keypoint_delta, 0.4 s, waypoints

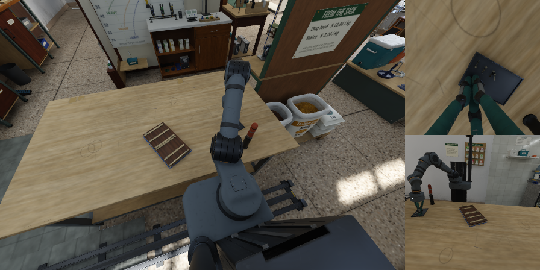R 188 761 662, 8 100 2, 98 -8 20, 5. Base. Camera 778, 0 83 56, 100 0 0

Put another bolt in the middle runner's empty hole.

R497489499504500501496500499
